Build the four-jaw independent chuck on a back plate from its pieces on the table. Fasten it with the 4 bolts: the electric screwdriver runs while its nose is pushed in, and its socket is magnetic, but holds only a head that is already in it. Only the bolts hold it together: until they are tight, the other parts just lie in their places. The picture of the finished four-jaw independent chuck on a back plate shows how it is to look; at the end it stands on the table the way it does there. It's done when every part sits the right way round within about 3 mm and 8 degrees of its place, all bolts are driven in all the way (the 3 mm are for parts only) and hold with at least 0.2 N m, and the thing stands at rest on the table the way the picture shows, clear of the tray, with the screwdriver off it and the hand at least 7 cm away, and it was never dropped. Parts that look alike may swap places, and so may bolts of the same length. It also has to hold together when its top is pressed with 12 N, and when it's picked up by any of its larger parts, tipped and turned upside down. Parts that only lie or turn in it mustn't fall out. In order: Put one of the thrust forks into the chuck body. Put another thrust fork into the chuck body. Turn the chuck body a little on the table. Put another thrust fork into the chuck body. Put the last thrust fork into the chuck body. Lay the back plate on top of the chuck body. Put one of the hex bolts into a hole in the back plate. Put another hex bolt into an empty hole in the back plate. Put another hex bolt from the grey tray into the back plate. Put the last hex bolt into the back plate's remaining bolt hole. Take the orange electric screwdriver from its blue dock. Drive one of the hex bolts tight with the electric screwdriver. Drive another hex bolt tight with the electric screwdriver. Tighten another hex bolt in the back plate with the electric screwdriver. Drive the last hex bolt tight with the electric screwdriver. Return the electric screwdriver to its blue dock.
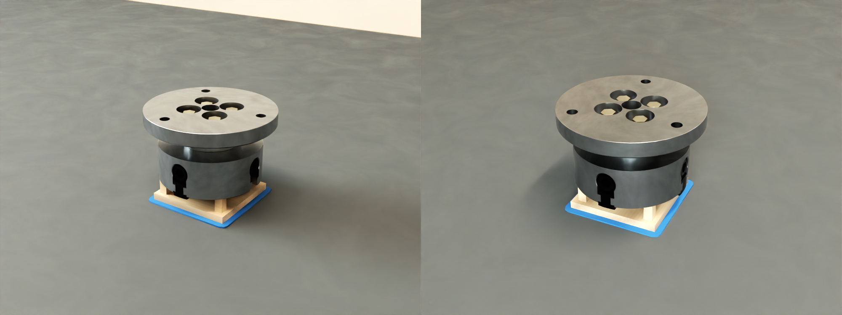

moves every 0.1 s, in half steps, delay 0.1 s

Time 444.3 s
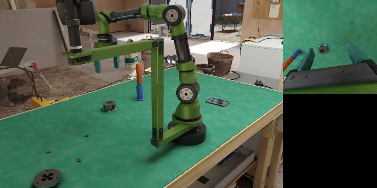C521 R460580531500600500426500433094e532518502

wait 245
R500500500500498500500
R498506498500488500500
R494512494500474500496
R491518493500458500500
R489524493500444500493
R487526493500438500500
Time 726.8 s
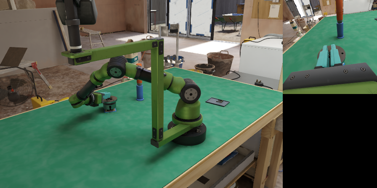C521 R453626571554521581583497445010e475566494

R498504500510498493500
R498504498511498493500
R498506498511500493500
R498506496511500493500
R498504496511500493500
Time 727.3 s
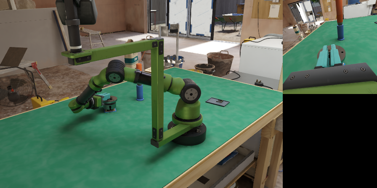C521 R452627570555511583584498445010e473571492

R498502496510500495514
R498502496506500496508
hold
hold
hold
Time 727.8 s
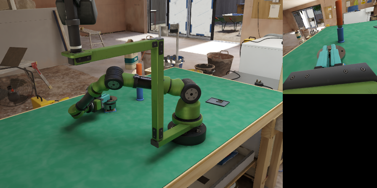C521 R452628569555503583584498445017e472577491

R500496500
R502492502500500500540
R502488502500500500540
R500488500500500500540
R500492500500500500540
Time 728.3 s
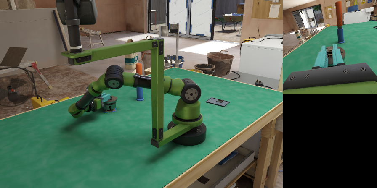C521 R452626569555503583584498445018e472575490

R502496500500500500540
R500498500500500500529
hold
hold
hold
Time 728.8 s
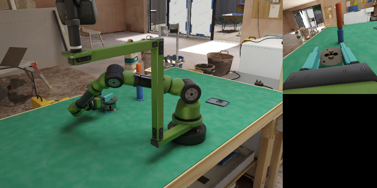C521 R452625569555503583584498445062e472574490

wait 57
R500498500
R500486500
R508474501498502502500e508472505
R536472501492510507500e518446519
R568478501489518509500
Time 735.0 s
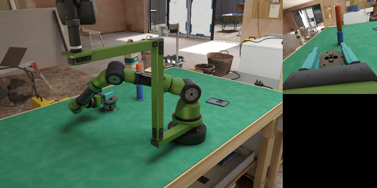C521 R453621569556505583583498444062e473571491

R590492501485524513500
R600508500481528516500
R604512500481530518500
R604512500483530519504
R604514498486530521500
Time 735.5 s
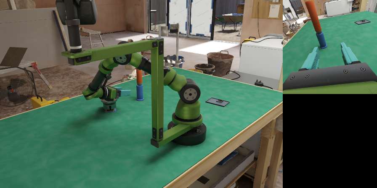C521 R480621570572526564567499426062e481553498

R604514496486530521500
R606514498486530521500
R608514500488530521500
R606512500488530523500
R604510500490530525500
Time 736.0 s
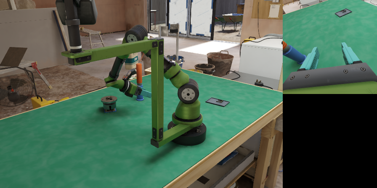C521 R510625569579548538543499410066e495538509

R601510504492532525500
R597510510492532525503
R596508517494530527500
R594504521496530526500
R591502529498530526500
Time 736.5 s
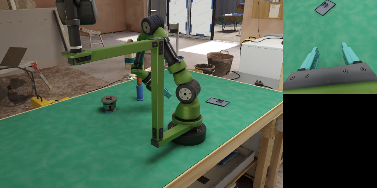C521 R537628572571569511515500401066e512529518

R587502535498530526496
R589500539500530526500
R591500539502530526500
R595500533504530526505
R596500523506528524514
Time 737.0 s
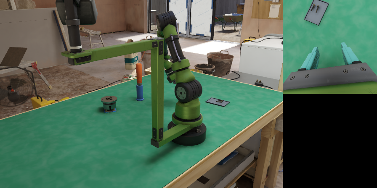C521 R563628582551585492485500401064e526527528

R593502513506526524500
R593502507508526523500
R592502503510526521500
R594502499510526519494
R596500493510526519500
